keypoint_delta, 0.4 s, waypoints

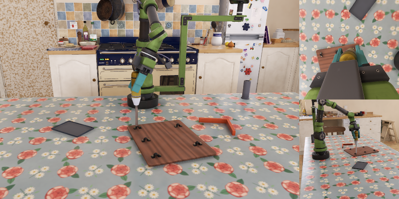R -58 244 908, -41 90 -17, -31 4 95, 41. Camera 433, 0 31 95, 100 -1 0

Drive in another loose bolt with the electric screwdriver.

R492504505488501536512499460
